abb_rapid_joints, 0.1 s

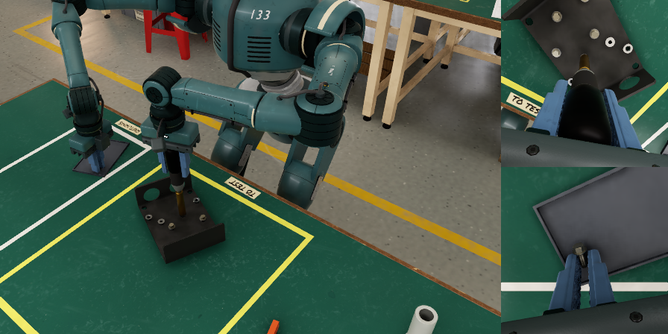R joints 98 46 -125 104 -95 62 137, 435 -245 18, 1 -6 -100, -98 -21 0, 10. L joints 92 26 -90 102 -88 91 -85, 429 62 164, 0 0 -100, 33 -94 0, 36. Torso joints 342. Base. Camera 961 697 867, -59 -47 -65, -62 79 -1
T_ROB_R: MoveAbsJ [98.1,46.0,-125.4,104.5,-94.7,62.0,136.6], vmax, fine, tool0;
T_ROB_R: g_MoveTo 9.7;
T_ROB_L: MoveAbsJ [91.9,26.4,-89.5,101.8,-87.8,90.8,-85.0], vmax, fine, tool0;
T_ROB_L: g_MoveTo 36.1;
Set_torso [341.7];
Set_base [0.0,0.0,0.0];

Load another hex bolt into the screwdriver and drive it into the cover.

T_ROB_R: MoveAbsJ [98.1,42.8,-126.5,104.3,-97.4,64.6,140.8], vmax, fine, tool0;
T_ROB_R: g_MoveTo 9.9;
T_ROB_L: MoveAbsJ [91.5,26.5,-90.0,102.0,-88.5,90.3,-85.0], vmax, fine, tool0;
T_ROB_L: g_MoveTo 0.0;
Set_base [0.0,0.1,0.0];
